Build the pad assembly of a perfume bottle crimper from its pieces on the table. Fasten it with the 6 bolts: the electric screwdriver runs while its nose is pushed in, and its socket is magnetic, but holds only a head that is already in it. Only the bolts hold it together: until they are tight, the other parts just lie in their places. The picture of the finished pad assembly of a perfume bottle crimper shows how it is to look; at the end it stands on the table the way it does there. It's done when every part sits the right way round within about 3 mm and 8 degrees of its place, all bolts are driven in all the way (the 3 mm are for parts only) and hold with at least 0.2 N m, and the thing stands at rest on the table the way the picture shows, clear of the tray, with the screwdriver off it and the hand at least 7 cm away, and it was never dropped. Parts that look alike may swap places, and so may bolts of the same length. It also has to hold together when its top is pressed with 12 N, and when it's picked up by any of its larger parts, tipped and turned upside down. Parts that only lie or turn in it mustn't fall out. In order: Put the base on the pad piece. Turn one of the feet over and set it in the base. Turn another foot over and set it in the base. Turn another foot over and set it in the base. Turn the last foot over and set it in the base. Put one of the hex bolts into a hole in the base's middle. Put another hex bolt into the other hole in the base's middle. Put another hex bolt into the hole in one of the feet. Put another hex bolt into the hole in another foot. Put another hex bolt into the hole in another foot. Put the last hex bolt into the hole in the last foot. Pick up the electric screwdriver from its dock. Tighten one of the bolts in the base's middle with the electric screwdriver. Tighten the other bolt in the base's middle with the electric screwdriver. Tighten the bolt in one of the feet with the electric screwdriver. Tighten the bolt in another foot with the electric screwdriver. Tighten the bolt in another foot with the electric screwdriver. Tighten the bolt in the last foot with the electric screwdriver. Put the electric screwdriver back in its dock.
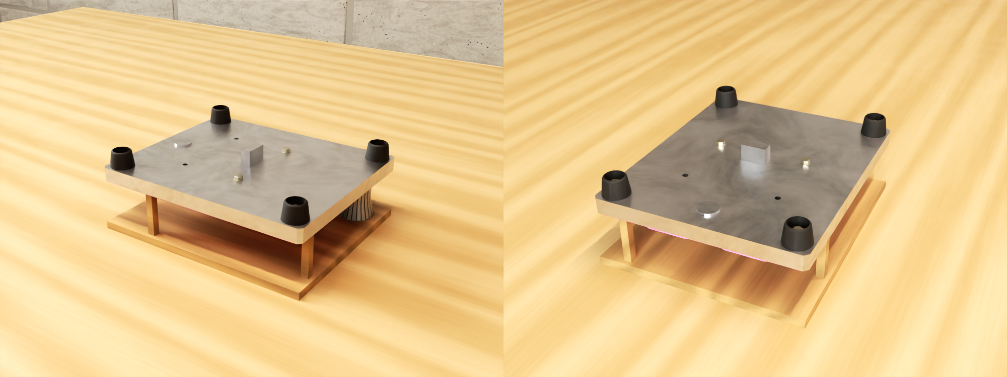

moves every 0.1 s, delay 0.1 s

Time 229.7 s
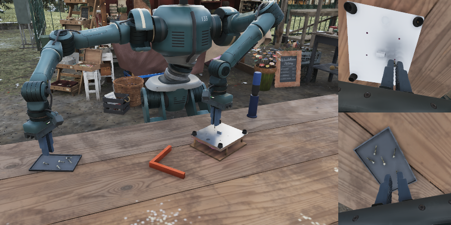C524 R396632445500600500472500404012e396551516 L542623488500600501435499576006e592525525

R498520499
R499513499
hold
hold
hold
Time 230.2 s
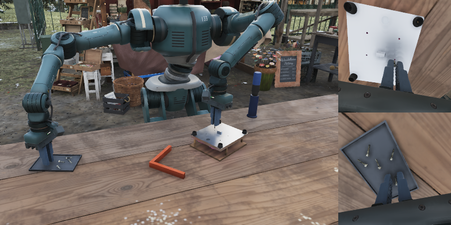C524 R396639445499600500473499404012e398553513 L542623488500600501435499576006e592525525

hold
R500500500
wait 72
R500502500 L500502500500500501500
R500505500 L500504500500500502500
R500506500500501500500 L501505500500500502500
R500505500 L501505500
R500504500
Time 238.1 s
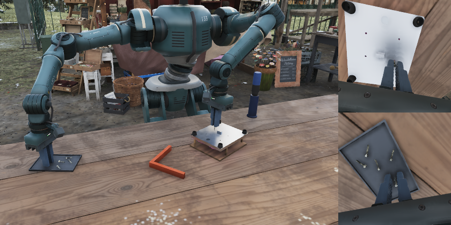C524 R396640445499600499472499404012e398553513 L542624488498600501435498576006e593527525

hold
hold
R500501500500500500488
hold
hold
